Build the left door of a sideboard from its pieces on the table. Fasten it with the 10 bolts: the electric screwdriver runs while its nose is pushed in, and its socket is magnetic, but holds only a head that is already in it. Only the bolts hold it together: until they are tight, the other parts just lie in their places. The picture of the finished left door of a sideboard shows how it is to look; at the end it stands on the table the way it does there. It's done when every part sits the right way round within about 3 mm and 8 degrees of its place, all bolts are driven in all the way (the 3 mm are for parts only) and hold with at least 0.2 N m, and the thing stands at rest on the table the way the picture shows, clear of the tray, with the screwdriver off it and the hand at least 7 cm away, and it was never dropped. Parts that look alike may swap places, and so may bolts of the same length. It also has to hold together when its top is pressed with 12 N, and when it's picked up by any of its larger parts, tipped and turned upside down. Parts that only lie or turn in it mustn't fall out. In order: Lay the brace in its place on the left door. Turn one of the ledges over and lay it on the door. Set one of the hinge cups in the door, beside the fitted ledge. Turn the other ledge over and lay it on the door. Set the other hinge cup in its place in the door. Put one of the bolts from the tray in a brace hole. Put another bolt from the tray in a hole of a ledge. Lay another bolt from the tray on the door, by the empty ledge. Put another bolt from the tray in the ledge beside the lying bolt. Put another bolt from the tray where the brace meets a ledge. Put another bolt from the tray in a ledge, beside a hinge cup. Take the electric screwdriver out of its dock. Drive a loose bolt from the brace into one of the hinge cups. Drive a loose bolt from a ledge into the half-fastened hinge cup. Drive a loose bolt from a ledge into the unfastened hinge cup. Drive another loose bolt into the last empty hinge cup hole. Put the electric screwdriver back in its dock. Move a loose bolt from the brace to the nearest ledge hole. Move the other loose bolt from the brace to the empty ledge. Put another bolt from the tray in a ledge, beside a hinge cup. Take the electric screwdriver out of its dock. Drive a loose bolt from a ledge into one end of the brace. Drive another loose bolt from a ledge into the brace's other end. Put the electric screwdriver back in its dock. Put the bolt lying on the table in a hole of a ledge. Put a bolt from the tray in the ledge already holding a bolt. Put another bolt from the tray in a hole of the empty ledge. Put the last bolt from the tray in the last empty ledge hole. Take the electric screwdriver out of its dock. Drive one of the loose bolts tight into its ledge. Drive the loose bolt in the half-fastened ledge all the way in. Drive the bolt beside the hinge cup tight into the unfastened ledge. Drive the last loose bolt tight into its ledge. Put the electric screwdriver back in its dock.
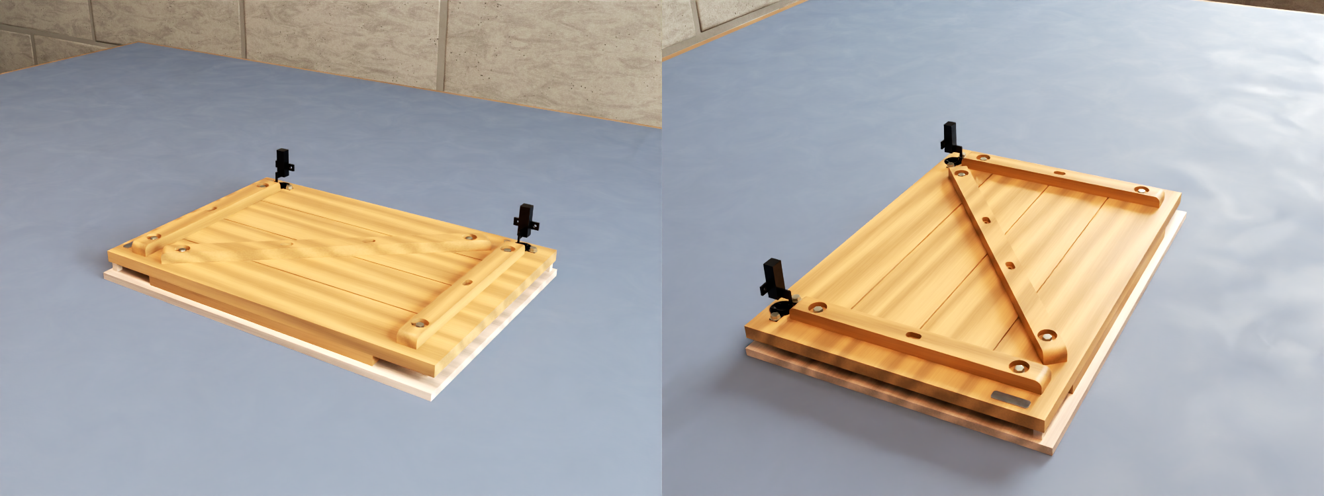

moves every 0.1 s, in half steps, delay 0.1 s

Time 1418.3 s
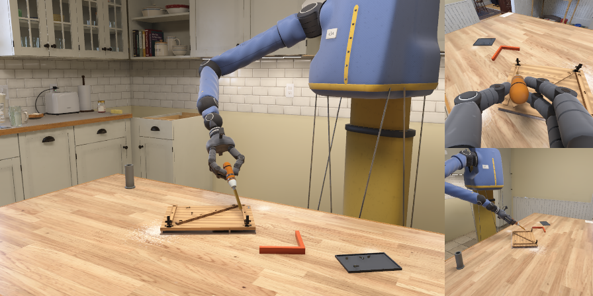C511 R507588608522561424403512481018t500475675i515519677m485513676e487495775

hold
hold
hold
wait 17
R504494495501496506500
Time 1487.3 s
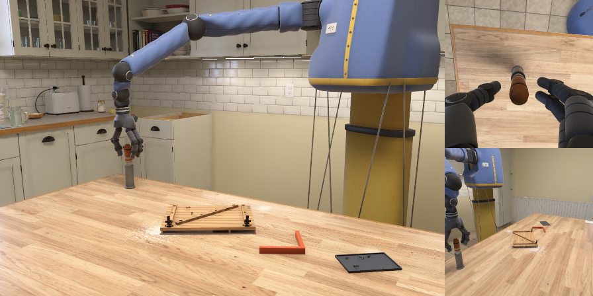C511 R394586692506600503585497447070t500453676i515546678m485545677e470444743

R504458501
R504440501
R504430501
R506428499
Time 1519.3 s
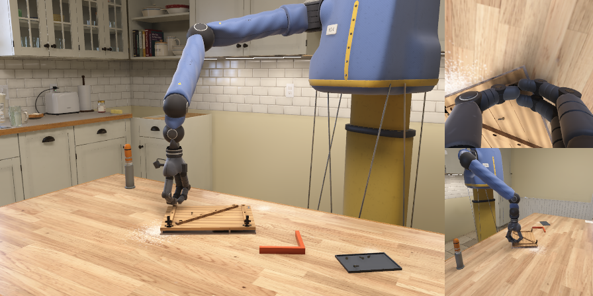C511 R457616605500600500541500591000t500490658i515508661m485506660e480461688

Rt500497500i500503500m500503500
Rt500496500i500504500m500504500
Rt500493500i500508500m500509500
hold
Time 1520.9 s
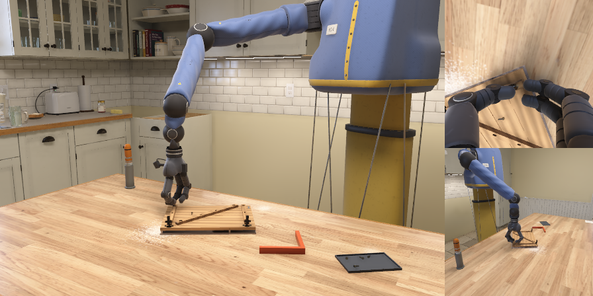C511 R457616605500600500541500591012t500482658i515517660m485516660e480461688

R509472495
R516464493
R520466491
R515476492
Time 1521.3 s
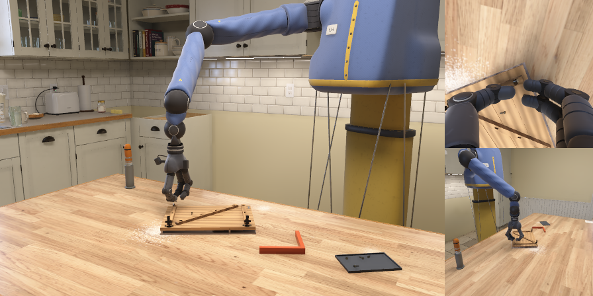C511 R459612604500600500541500591012t500482658i515517660m485516660e479458689

hold
hold
R503498500
hold
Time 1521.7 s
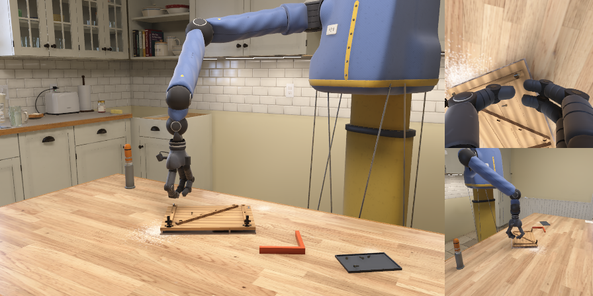C511 R461609603500600500541500591012t500482658i515517660m485516660e479456689

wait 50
R503496500
R503486500
R504472501
R516474490
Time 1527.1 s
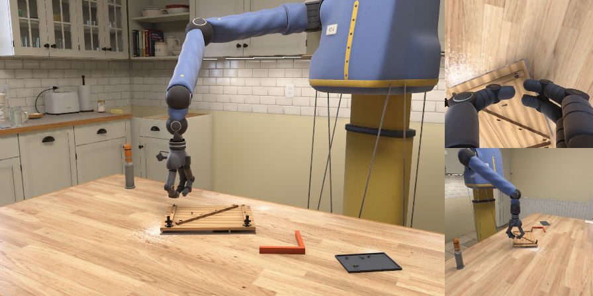C511 R461609603500600500541500591012t500482658i515517660m485516660e479455689

R533486476
R550498458
R558508446
R561512442
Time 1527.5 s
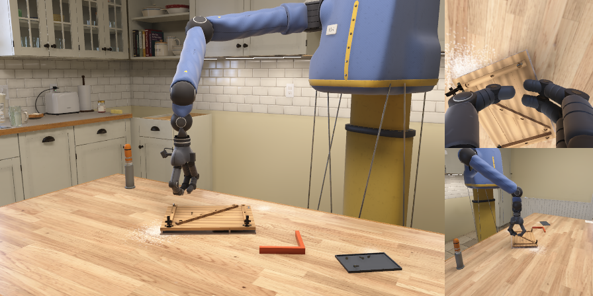C511 R467606598500600500541500591012t500482658i515517660m485516660e480454686

R559514448
R548510462
R535504474
R520500488
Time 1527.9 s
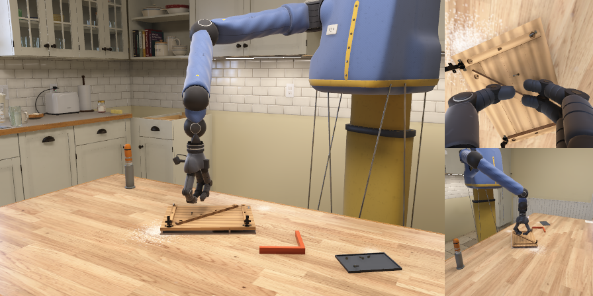C511 R479609587500600500541500591012t500482658i515517660m485516660e485459676

hold
hold
hold
hold
hold
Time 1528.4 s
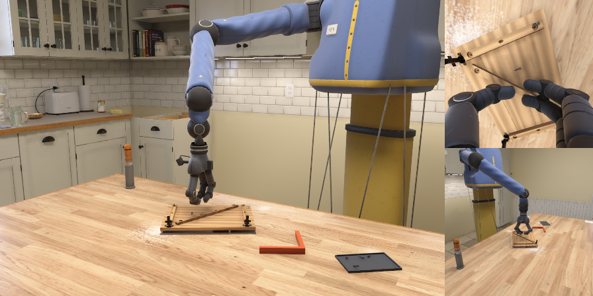C511 R481609586500600500541500591012t500482658i515517660m485516660e485459675

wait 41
R500500500
R496506502500498500500
R493512505500496500500
R492514506
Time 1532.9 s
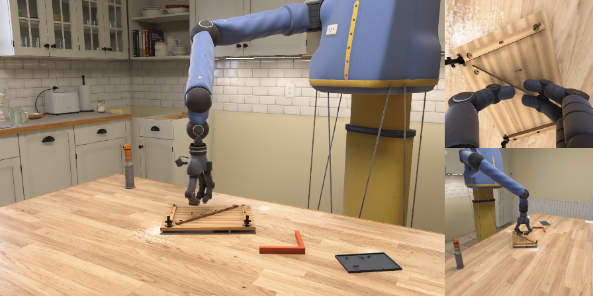C511 R480611586501600500540500592012t500482658i515517660m485516660e486460675

R493512505500498500500
R497504503
hold
hold
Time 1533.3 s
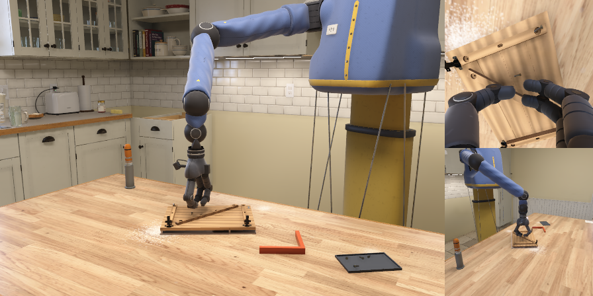C511 R478613587501600500539500592012t500482658i515517660m485516660e486462675

R503498500
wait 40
R502498501
R496504505
R491512508
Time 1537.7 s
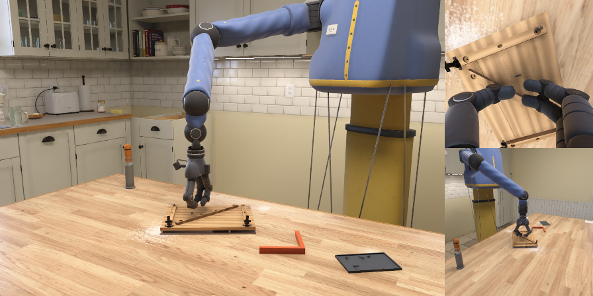C511 R478613587501600500539500592012t500482658i515517660m485516660e486462675

R491516508500500503500
R492516506
R496512502
R500508500
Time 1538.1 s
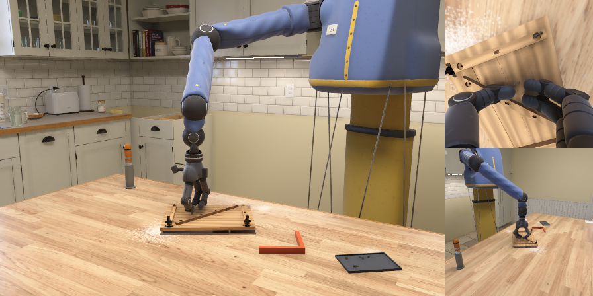C511 R476617589500600500539500592012t500482658i515517660m485516660e486464676

R503504500
hold
hold
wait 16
R502500501
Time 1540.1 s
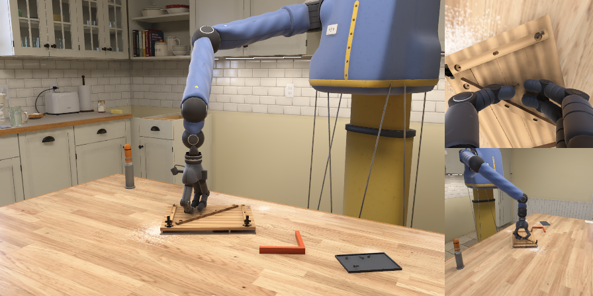C511 R475619589500600500539500592012t500482658i515517660m485516660e487465675

R502502501
R502502501
R500500500
R502500501
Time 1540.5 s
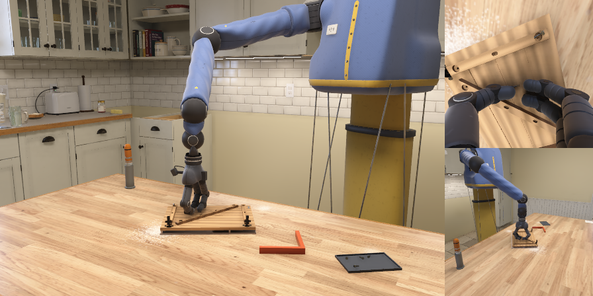C511 R475619589500600500539500592012t500482658i515517660m485516660e487466675

R503502500
R503502500
R503496500
Rt500499501
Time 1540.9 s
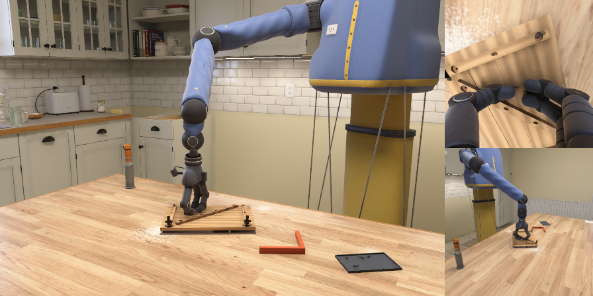C511 R475620589500600500539500592011t500483658i515517660m485516660e487466675

hold
hold
hold
hold
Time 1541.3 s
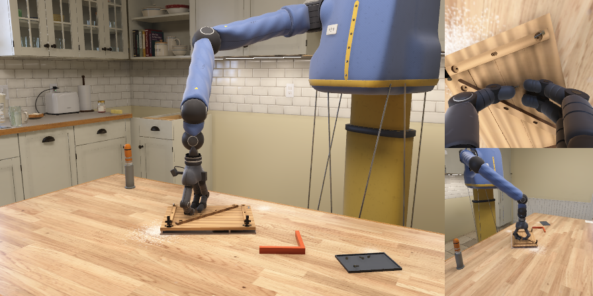C511 R475620589500600500539500592012t500482658i515517660m485516660e487466675

hold
hold
hold
hold
hold
hold
hold
Rt500500501
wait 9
R503496500
Rt500499500
R503498500
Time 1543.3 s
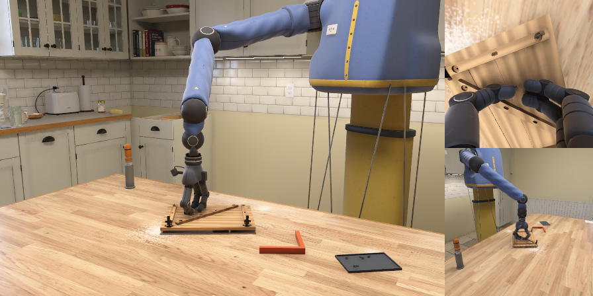C511 R475620589500600500539500592012t500482659i515517660m485516660e487466675

Rt500500499
hold
hold
hold
R503496500
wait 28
R504498498
hold
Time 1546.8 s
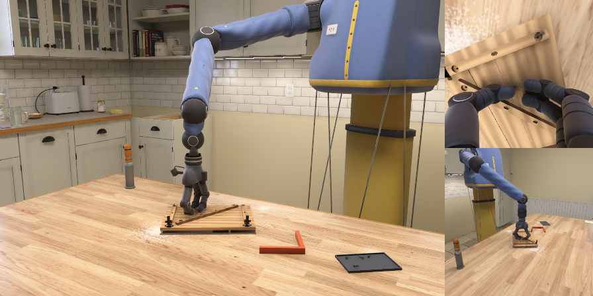C511 R475620589500600500539500592012t500482658i515517660m485516660e487466675

hold
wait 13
Rt500504500i500496500m500496500
Rt500505500
Ri500496500m500495500
